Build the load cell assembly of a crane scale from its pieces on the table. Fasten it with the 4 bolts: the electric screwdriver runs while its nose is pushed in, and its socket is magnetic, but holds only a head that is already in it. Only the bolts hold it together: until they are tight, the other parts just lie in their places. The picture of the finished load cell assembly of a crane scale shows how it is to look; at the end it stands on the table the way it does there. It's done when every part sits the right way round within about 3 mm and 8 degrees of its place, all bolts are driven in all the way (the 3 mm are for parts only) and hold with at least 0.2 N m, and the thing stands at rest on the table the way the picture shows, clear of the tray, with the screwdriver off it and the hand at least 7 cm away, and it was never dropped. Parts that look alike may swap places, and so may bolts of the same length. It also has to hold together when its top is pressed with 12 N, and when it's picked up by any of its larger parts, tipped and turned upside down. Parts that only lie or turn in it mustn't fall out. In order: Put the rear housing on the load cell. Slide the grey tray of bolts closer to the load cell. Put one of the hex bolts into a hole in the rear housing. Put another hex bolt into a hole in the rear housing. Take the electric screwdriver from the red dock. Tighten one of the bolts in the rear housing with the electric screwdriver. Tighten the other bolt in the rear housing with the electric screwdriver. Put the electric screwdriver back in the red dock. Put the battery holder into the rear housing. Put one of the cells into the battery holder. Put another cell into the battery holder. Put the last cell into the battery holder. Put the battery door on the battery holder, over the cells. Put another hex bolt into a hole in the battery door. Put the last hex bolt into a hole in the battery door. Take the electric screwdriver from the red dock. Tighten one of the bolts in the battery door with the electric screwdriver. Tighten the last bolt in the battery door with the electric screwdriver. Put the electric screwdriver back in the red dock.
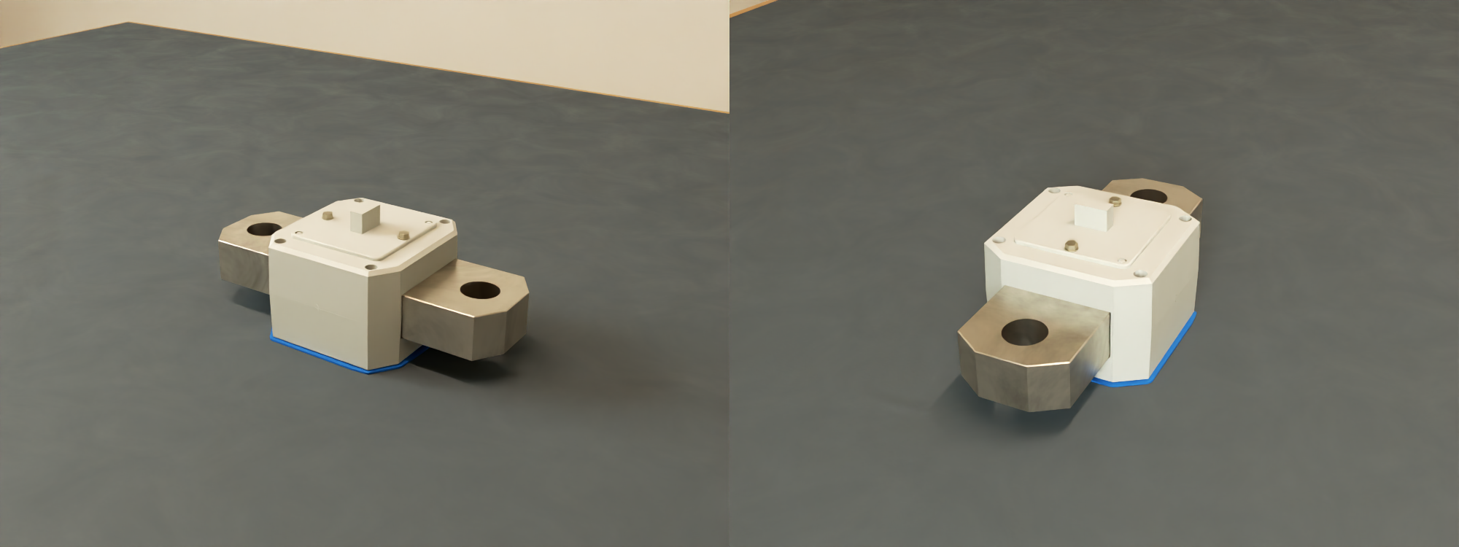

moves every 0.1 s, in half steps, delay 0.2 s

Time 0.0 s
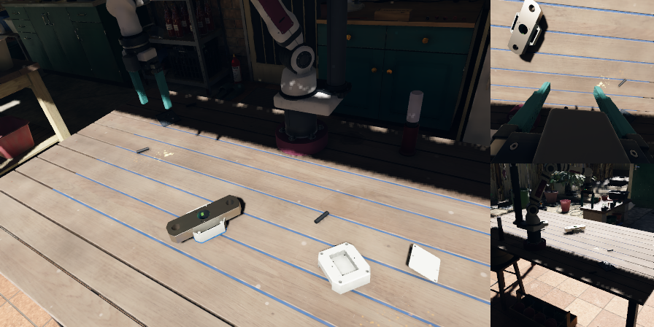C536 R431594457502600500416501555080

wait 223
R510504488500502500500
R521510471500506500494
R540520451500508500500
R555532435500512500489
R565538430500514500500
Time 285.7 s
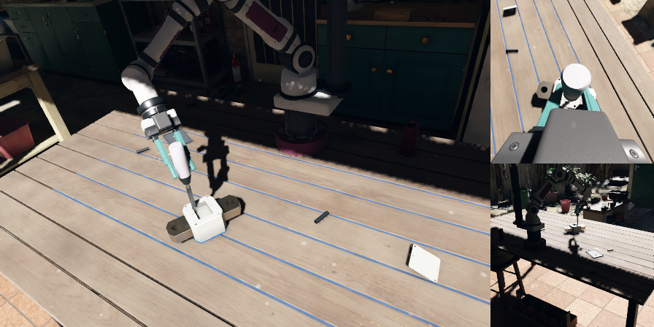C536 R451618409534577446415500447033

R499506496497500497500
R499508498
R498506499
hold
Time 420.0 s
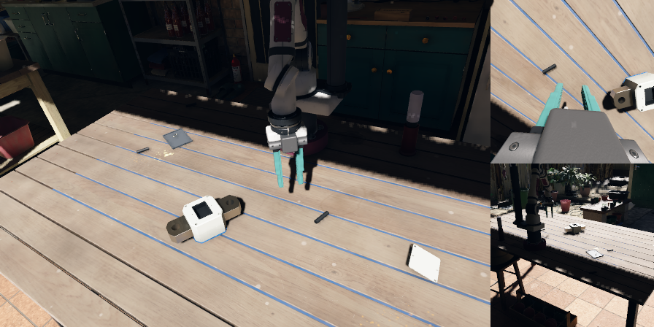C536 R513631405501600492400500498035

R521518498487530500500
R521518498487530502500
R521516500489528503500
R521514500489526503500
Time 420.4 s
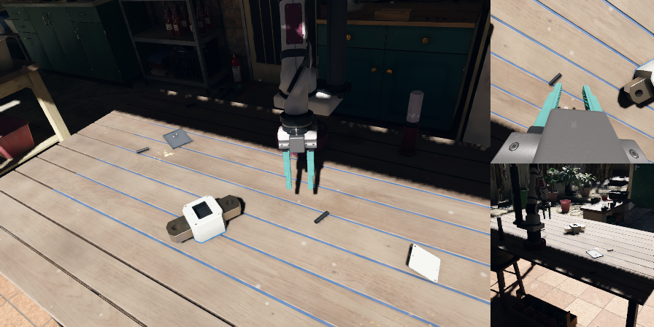C536 R518635404496598482402500521038

R519516499489524503506
R518516501491524503500
R514514502491522502503
R513512500491520502500
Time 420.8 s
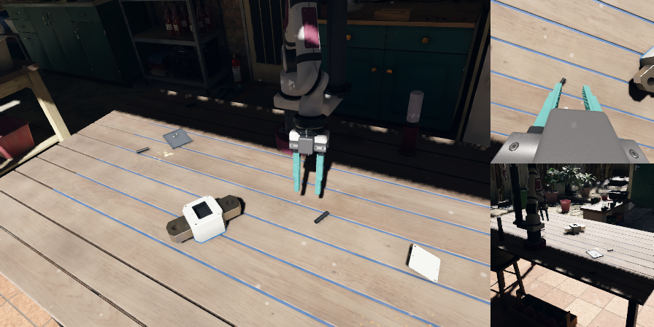C536 R522638404489596475408499538040

R512512502493520502500
R512512502493522504500
R514514502492524506500
R518518501490526505500
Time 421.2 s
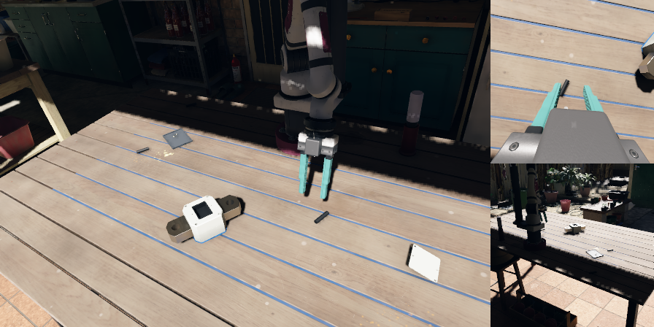C536 R524641404482594472414499552041

R518524501489530507503
R516528501489532509500
R513530500489528507500
R506528495492520506500
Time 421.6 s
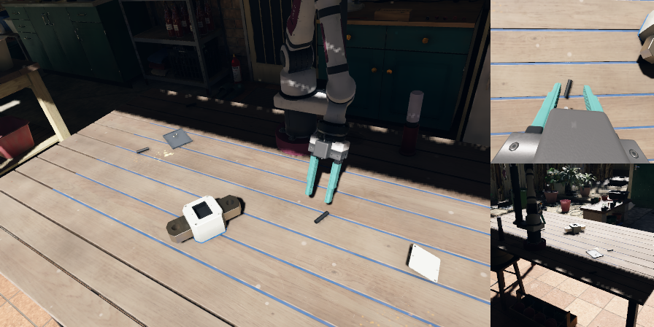C536 R528645404471591470426499568041

R499526496497512503500
R497518495
R499508498
R500502500
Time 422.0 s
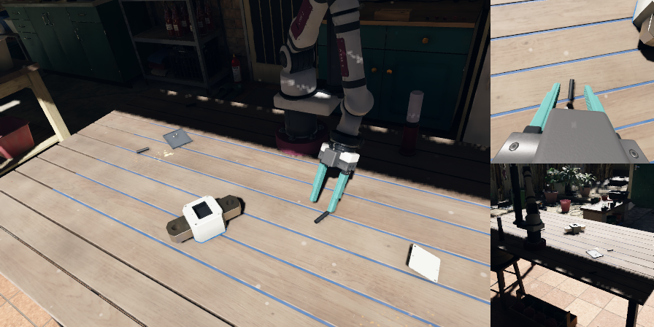C536 R529651403463588470436499577044

hold
hold
hold
hold
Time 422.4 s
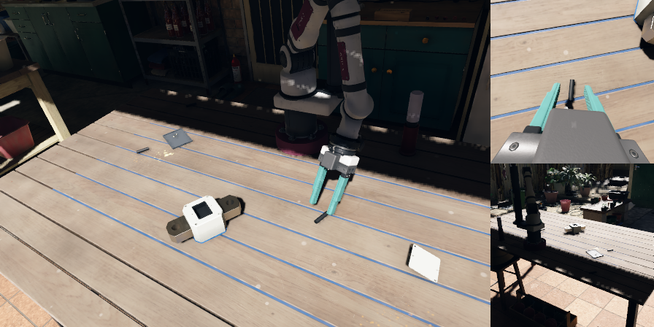C536 R529651403464588470436499576044

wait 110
R500500500500500500492
R495508496501500498500
R488520490503500497500
R484528489503500497492
R488526490
R492520493501500498492
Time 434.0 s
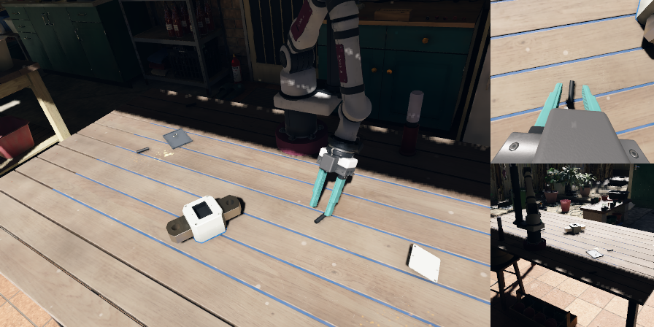C536 R527654402465589471436499577029

R494514492
R495510494
R497504497
hold
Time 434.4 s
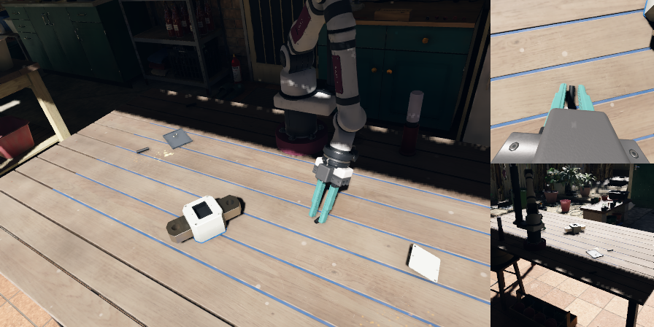C536 R525658400466590472436500576020

hold
R500500500500500500492
hold
hold
R500500500500500500495
